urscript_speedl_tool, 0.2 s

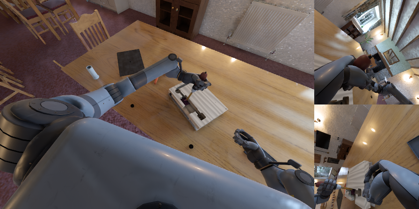R 378 525 124, -75 -1 67, 55 57 62, 0, tips 18 39 107, 24 50 109, 6 43 72, -13 41 64. L 242 430 310, 34 -7 -94, -93 -18 -32, 0, tips 39 -59 104, 24 -36 71, 6 -35 70, -12 -32 65. Base. Head 21 62. Camera 647, 0 88 47, 100 0 0

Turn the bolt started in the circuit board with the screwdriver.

speedl(in_tool([0.000, 0.000, 0.000, 0.00, 0.00, 0.00]), a=5) # right
rq_move(255) # right
set_thumb([0.000, 0.000, 0.000]) # right
set_index([0.000, 0.000, 0.000]) # right
set_middle([0.000, 0.000, 0.000]) # right
set_ring([0.000, 0.000, 0.000]) # right
speedl(in_tool([0.000, 0.000, 0.000, 0.00, 0.00, 0.00]), a=5) # left
rq_move(255) # left
set_thumb([0.000, 0.000, 0.000]) # left
set_index([0.000, 0.000, 0.000]) # left
set_middle([0.000, 0.000, 0.000]) # left
set_ring([0.000, 0.000, 0.000]) # left
set_base([0.000, 0.000, 0.00])
set_head([0.00, 0.00])
